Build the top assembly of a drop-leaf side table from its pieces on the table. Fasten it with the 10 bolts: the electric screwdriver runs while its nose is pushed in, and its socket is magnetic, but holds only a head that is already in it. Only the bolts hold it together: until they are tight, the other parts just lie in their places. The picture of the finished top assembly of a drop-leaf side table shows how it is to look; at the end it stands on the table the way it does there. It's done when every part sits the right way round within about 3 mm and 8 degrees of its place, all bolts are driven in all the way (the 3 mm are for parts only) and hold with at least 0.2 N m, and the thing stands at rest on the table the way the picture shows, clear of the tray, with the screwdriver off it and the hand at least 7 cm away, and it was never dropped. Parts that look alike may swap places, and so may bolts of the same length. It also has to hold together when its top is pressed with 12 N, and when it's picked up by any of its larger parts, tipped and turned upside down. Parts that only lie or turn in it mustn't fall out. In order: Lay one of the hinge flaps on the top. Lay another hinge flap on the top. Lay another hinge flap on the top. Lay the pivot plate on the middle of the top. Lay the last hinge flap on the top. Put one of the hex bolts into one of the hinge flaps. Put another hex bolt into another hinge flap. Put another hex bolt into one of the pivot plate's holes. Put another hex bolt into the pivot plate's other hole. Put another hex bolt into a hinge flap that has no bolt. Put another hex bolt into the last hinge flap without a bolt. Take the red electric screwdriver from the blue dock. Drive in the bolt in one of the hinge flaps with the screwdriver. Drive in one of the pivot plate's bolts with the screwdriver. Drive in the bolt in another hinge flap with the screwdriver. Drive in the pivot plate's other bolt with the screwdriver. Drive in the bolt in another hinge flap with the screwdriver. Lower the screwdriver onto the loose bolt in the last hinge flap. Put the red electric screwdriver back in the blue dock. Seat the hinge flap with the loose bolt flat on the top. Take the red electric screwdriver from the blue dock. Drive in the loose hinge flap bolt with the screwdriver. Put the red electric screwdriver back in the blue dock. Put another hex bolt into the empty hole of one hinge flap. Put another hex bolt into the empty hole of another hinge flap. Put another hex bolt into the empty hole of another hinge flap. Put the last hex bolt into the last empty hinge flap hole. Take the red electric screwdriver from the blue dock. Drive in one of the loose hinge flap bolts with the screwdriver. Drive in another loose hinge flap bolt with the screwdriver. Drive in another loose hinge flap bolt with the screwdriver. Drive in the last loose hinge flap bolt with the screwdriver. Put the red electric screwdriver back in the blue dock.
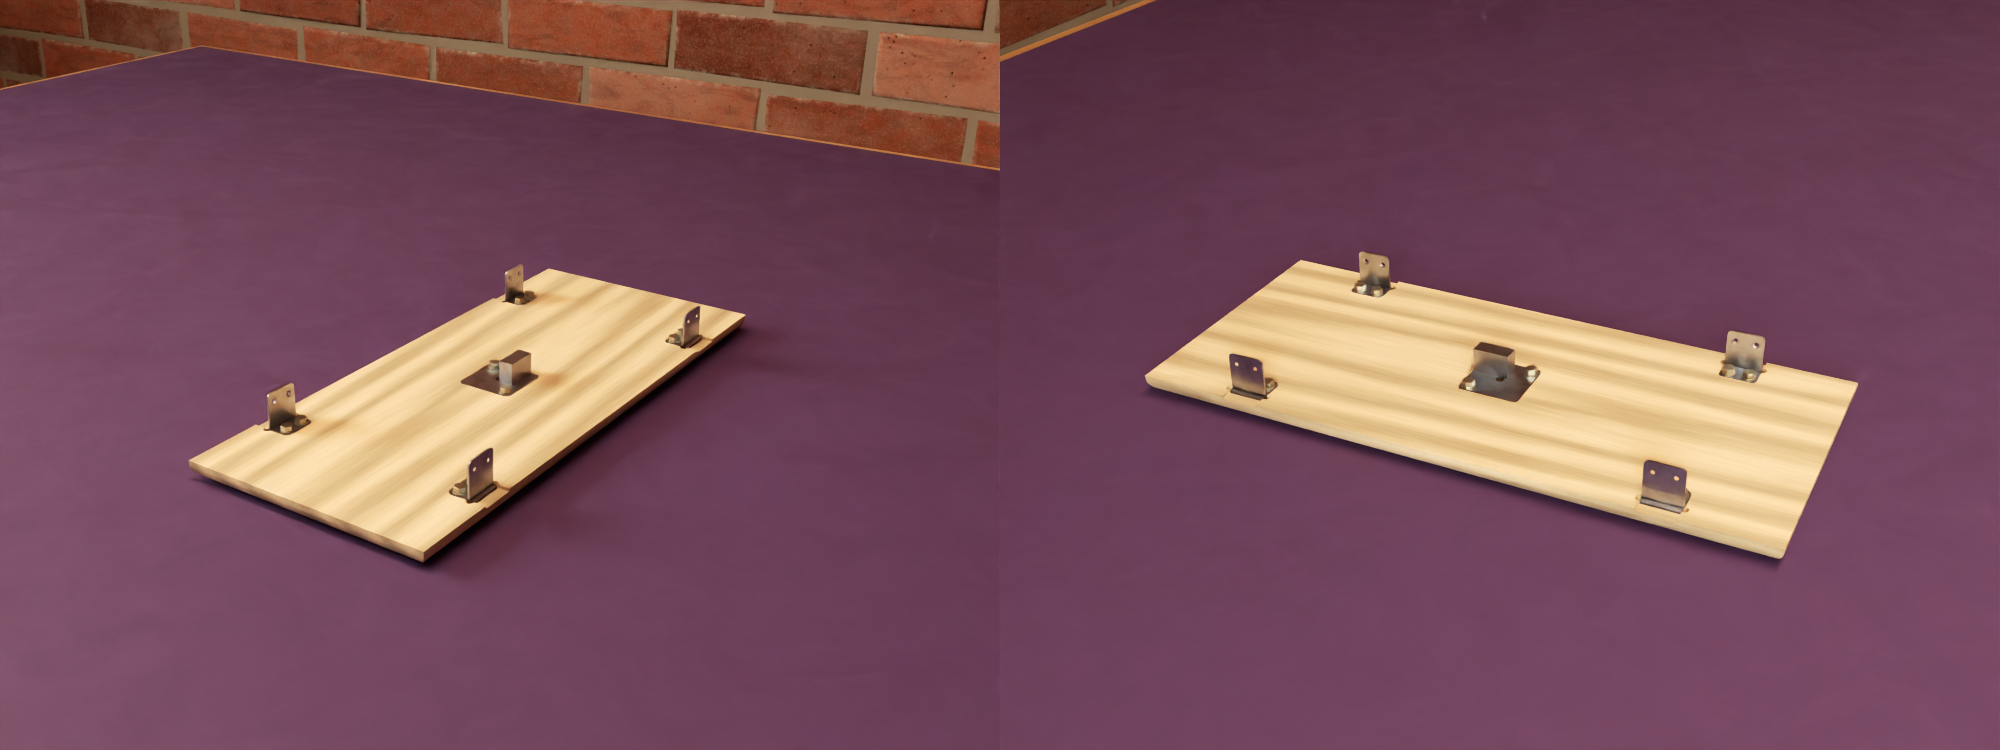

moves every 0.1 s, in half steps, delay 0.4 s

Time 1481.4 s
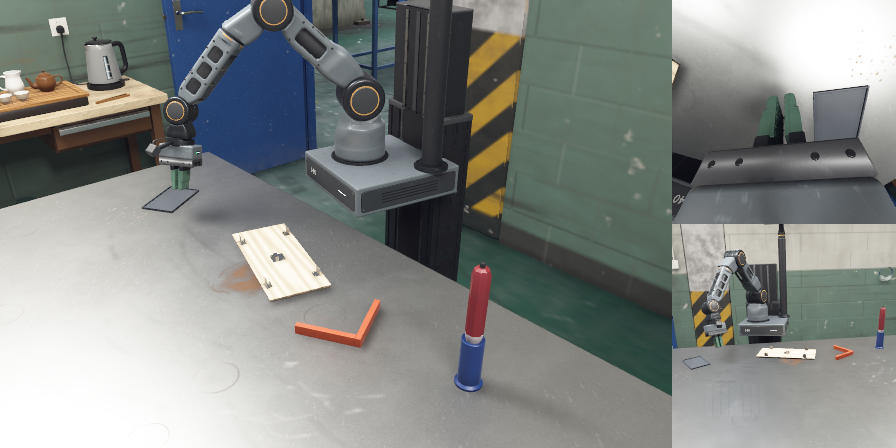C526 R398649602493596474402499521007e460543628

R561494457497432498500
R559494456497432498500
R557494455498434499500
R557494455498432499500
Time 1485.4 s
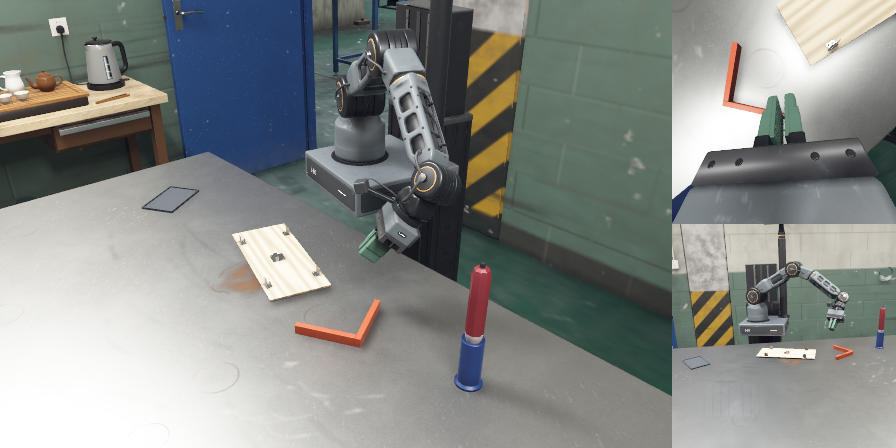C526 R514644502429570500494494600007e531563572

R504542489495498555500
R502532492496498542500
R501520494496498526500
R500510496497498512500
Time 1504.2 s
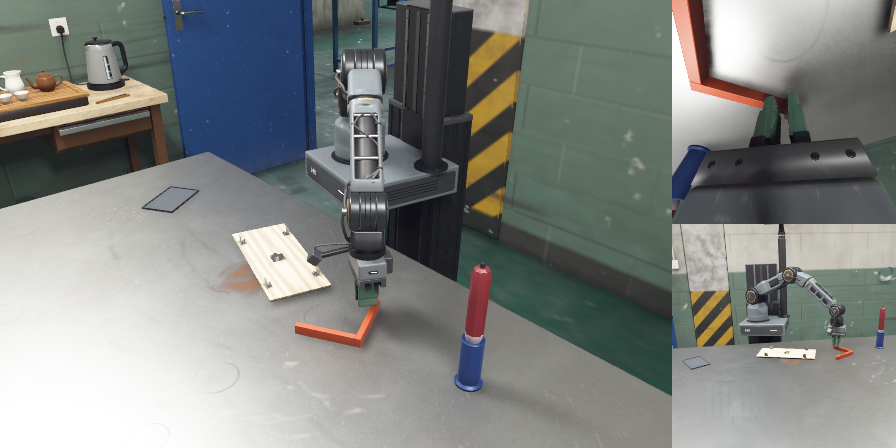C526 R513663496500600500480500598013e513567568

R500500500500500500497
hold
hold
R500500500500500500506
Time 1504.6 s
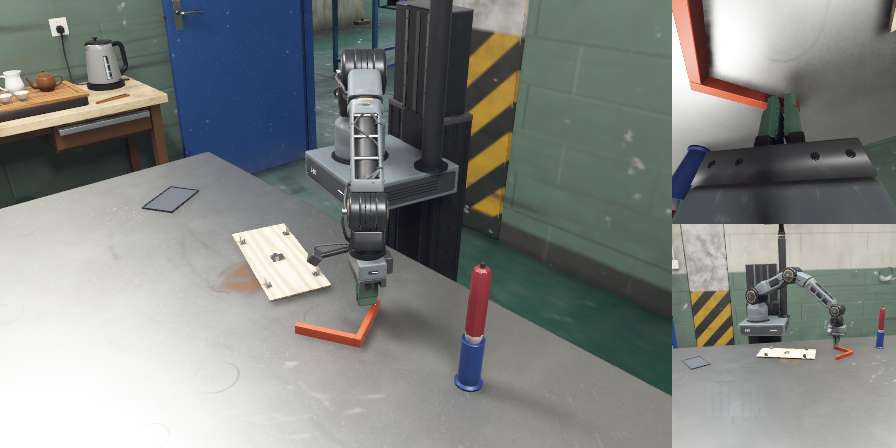C526 R513664496500600500480500598006e513567567

hold
hold
hold
hold
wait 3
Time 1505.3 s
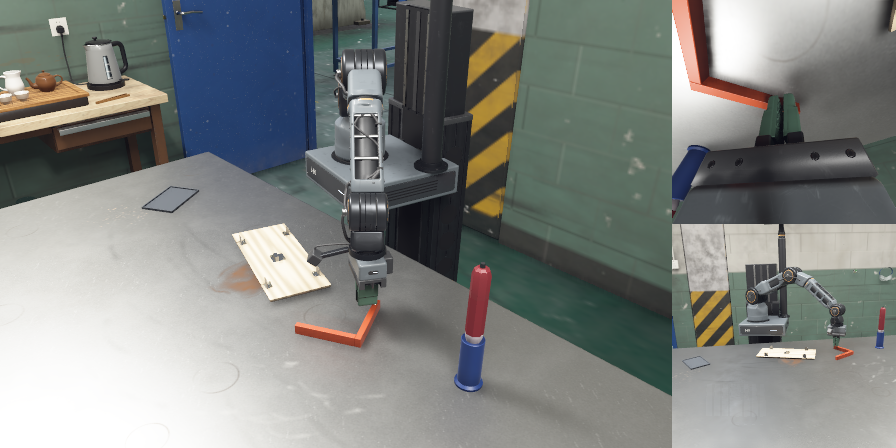C526 R513664496500600500480500598005e513567567

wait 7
R499494502
R501486503
R492480514500494500500
R471482536500488500500
R452484557500482500500
R444490571500476500500
R440494576502472501500
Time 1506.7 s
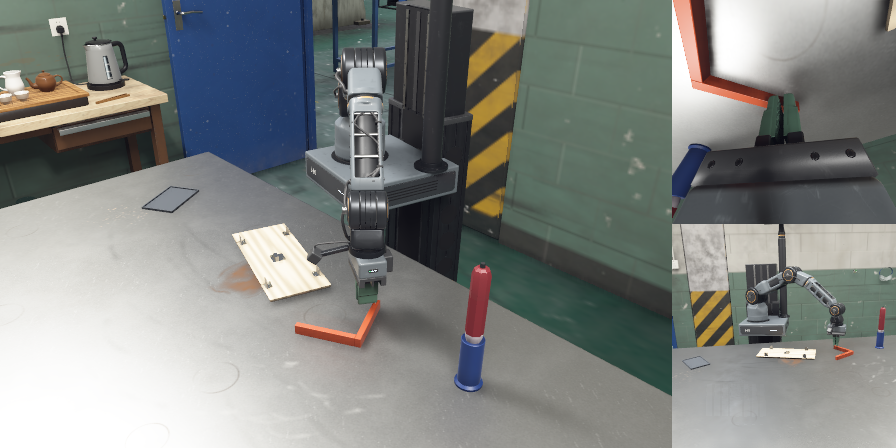C526 R513662496500600500479500598005e513565569

R438496577502472501500
R440496574500474500500
R446496568500478500500
R456498555502482501500
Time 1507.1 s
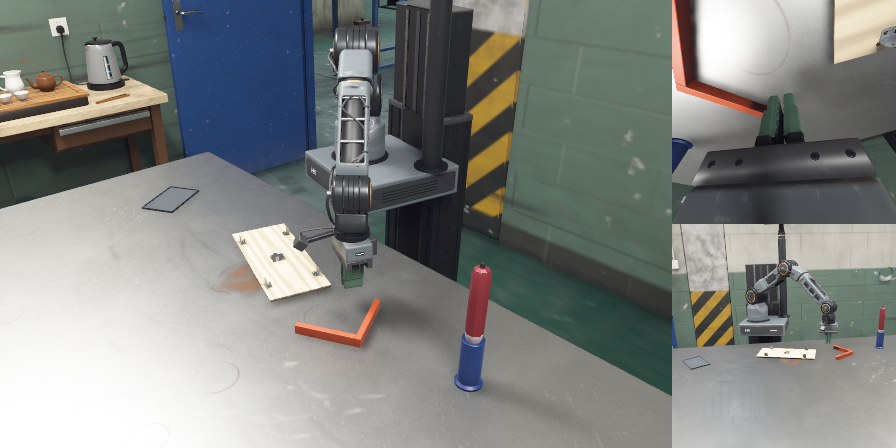C526 R504659507500600500467500594005e509556574

R469500537502488501500
R482500522500492500500
hold
hold
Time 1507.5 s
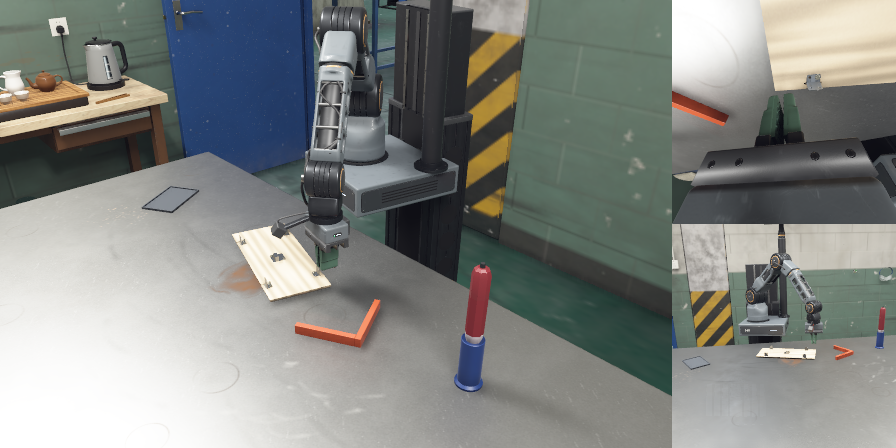C526 R491658524500600500448500585005e501546583

hold
hold
hold
hold
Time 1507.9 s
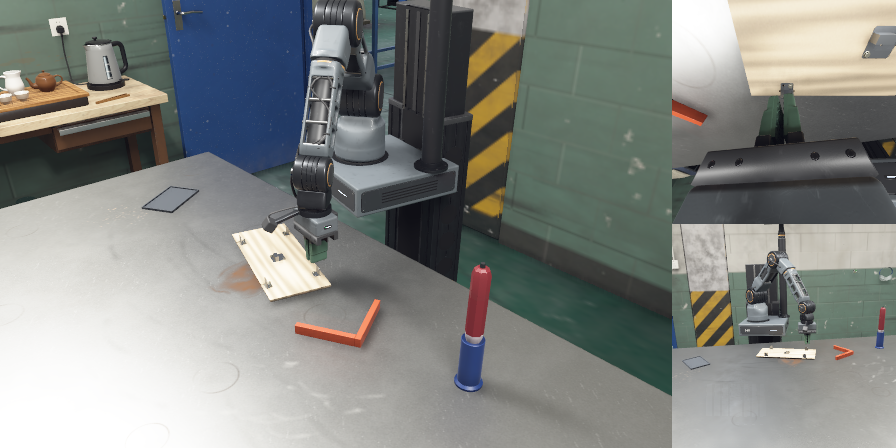C526 R487658528500600500444500583005e500545584

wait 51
R497502498
R491502495
R484504492
R478506489
R483514490
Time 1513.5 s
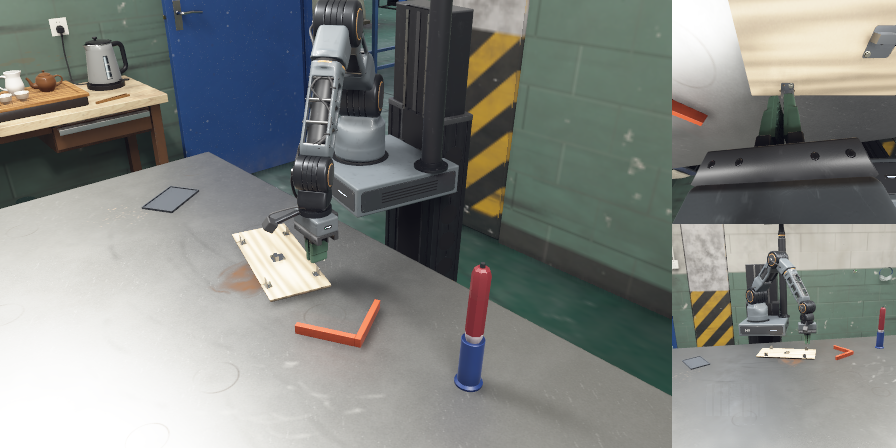C526 R487658528500600500444500583005e500545584

R488522493
R496524495
R501522498
R503514499
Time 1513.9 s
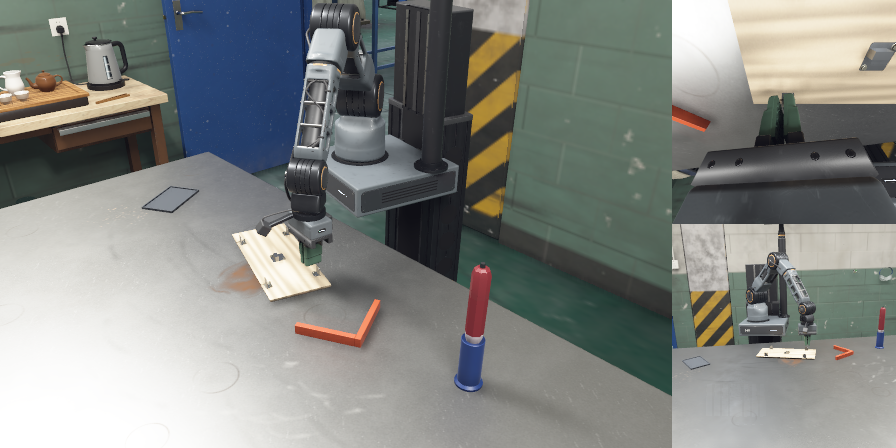C526 R483660526500600500444500583005e498547582

R502510501
R500504500
hold
hold
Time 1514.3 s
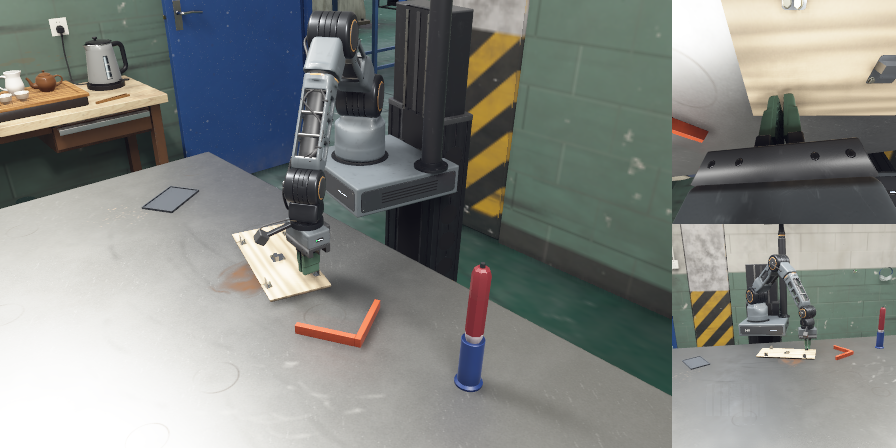C526 R483664526500600500444500583005e497550580

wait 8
R498500499
R498502499
R497504501
R499506502
hold
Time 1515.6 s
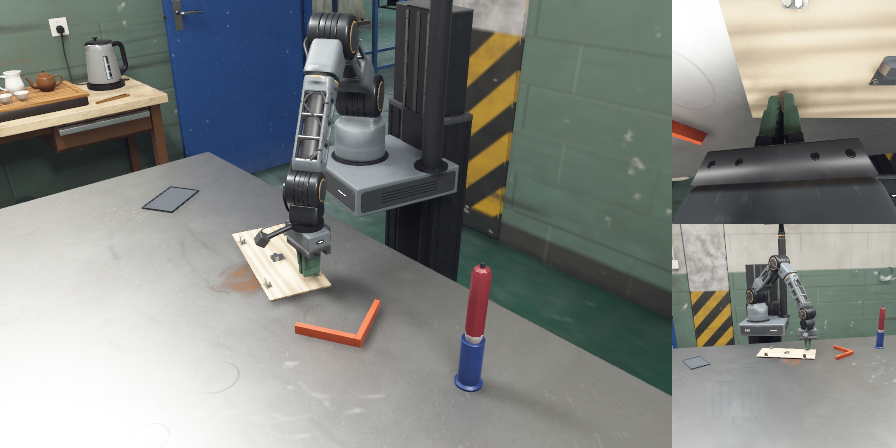C526 R483665526500600500444500583005e497551580

R500504500
R500506500
R499508502
R499510502
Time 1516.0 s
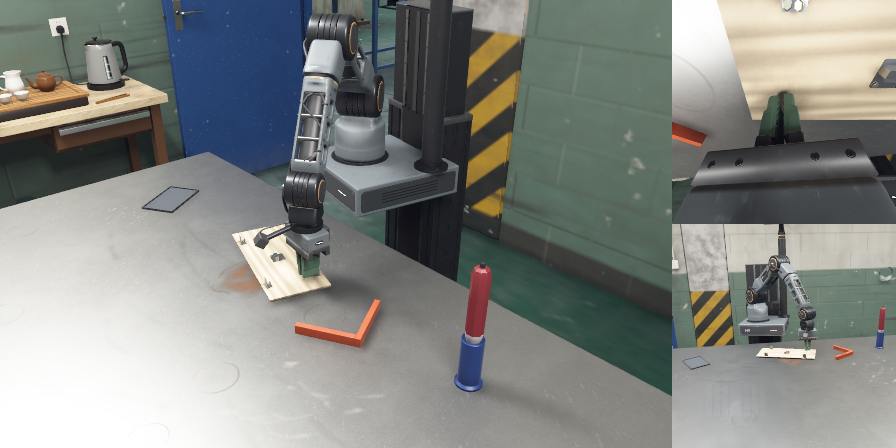C526 R483666526500600500444500583005e497551579

R500500500
hold
hold
R501500503
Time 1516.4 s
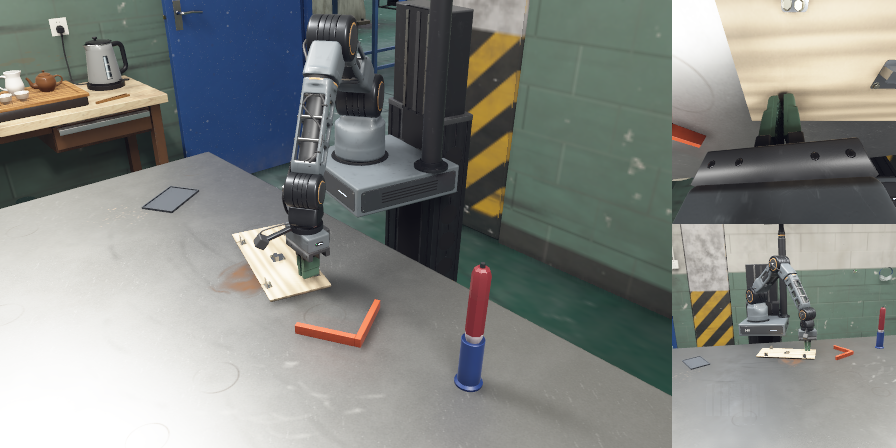C526 R483666526501600500444500583005e497551579

hold
hold
hold
hold
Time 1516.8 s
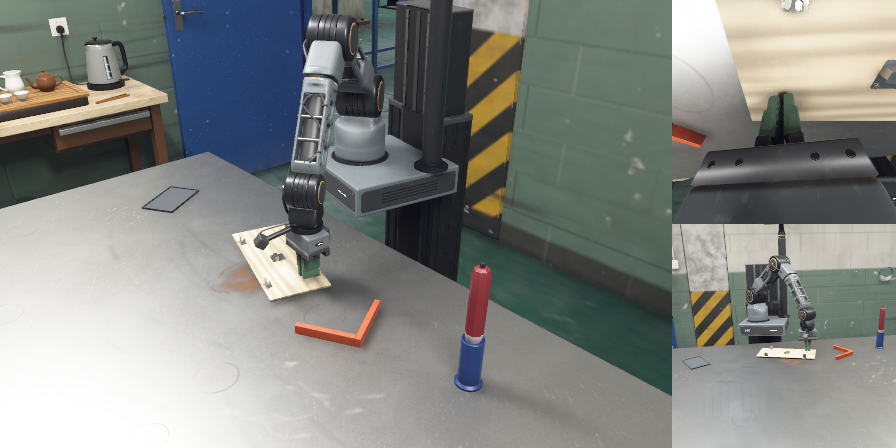C526 R483666526500600500444500583005e497551579

hold
hold
hold
hold
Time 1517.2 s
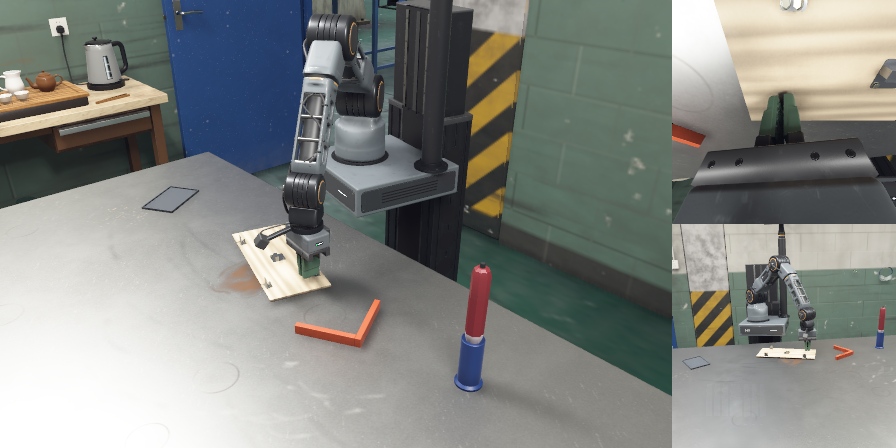C526 R483666526500600500444500583005e497551579

hold
hold
hold
hold
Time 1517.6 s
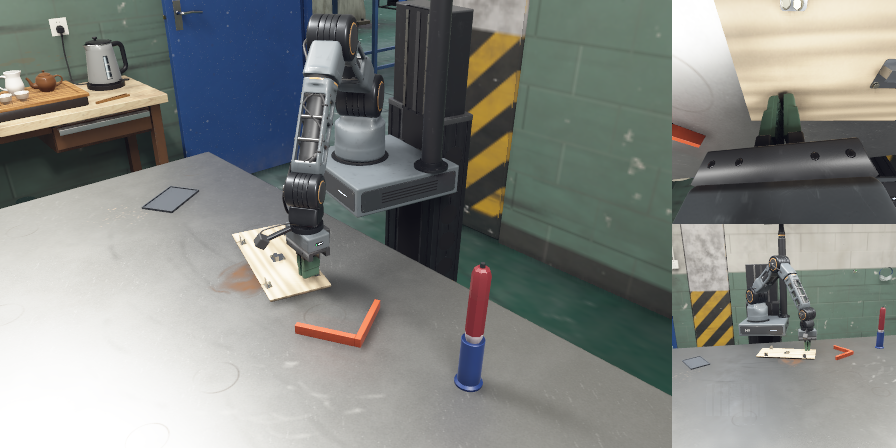C526 R483666526500600500444500583005e497551579

hold
hold
hold
hold
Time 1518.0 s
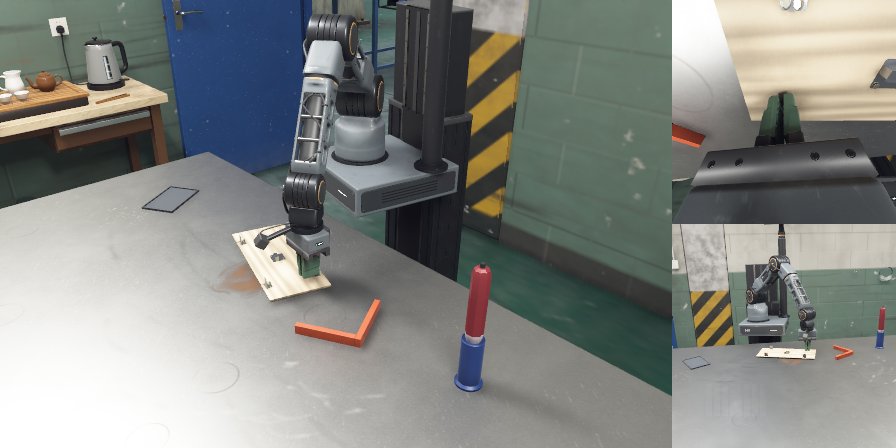C526 R483666526500600500444500583005e497551579

R500502500
hold
R501502498
hold
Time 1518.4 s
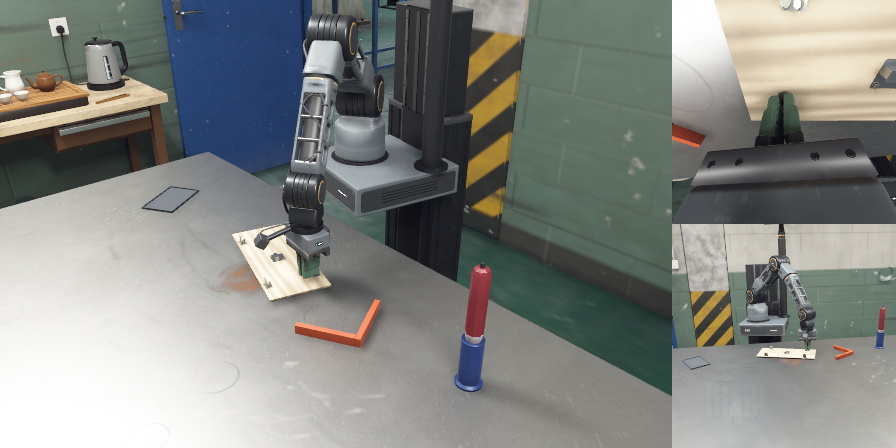C526 R483666526500600500444500583005e497551579

hold
hold
hold
R499502502
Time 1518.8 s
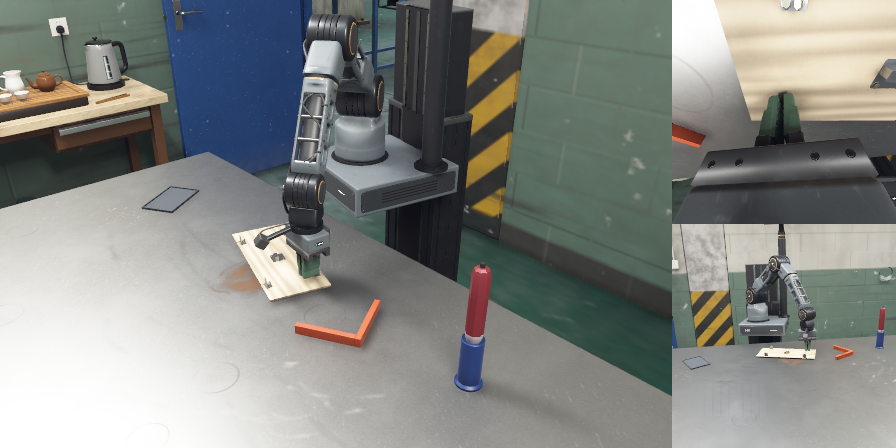C526 R483666526500600500444500583005e497551579

hold
R498502499
hold
R499504497
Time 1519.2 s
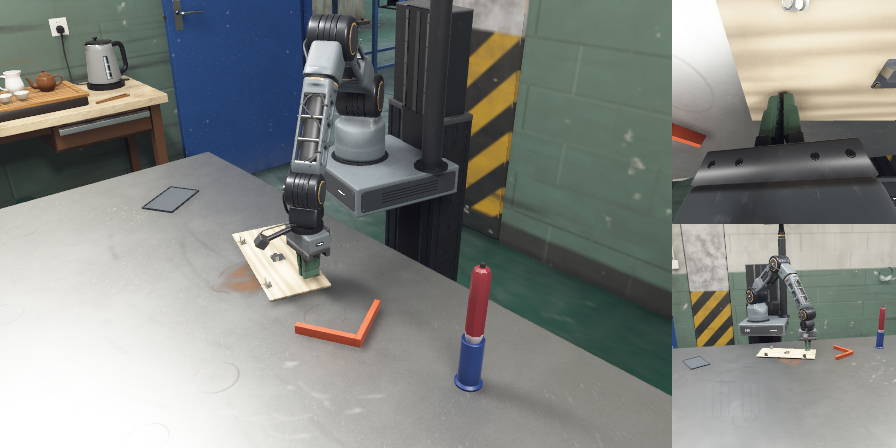C526 R483666526500600500444500583005e497551579

R500502500
R502502501
hold
R502500504
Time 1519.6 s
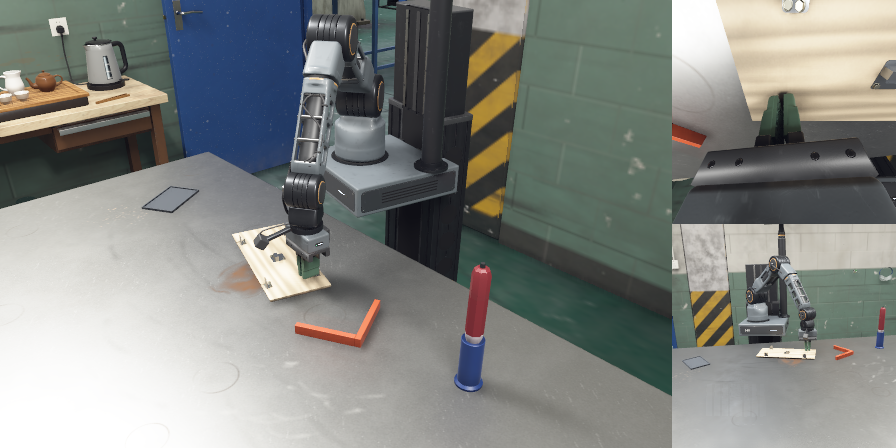C526 R483666525500600500444500583005e497552579

R501502503
R499504502
hold
hold
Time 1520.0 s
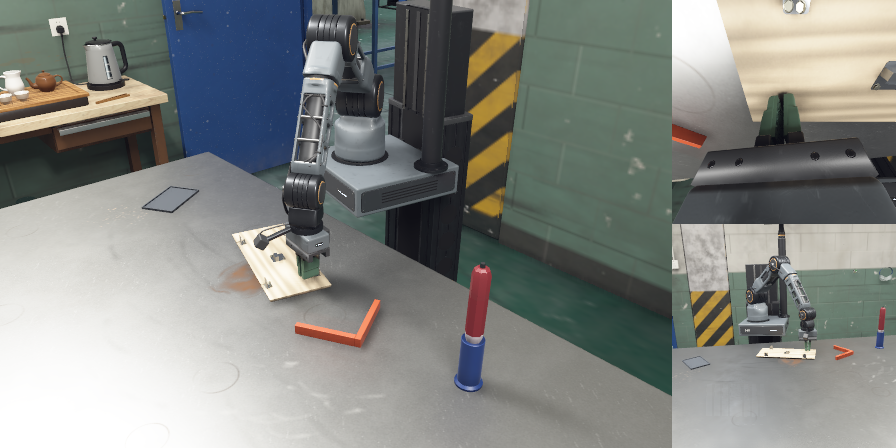C526 R483666525500600500444500583005e497551579

hold
hold
hold
hold
